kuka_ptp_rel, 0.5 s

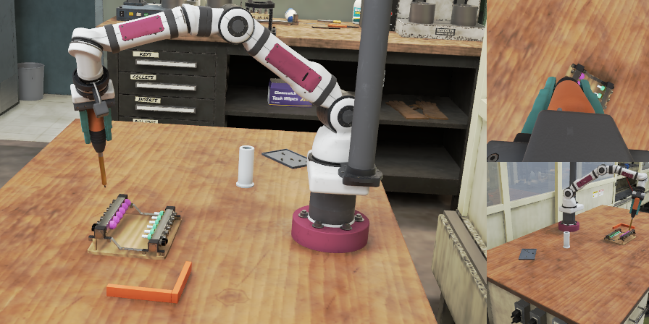R joints -18 48 57 -60 100 63, 507 44 217, 5 -50 -87, -94 -31 12, 32. Camera 150 1472 652, 3 -95 -31, -100 -5 5

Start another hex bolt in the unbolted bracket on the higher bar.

PTP_REL {A1 -6.09, A2 -3.67, A3 8.53, A4 14.66, A5 -9.28, A6 17.70}
GRIP(0.0)
